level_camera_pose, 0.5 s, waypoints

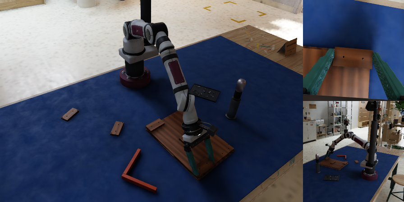R 191 699 467, 31 86 -40, -78 0 -62, 75. Camera 741, 0 65 76, 100 -1 0
R548675367531586460422500438075

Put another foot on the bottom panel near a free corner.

R538667398546586479450506413065
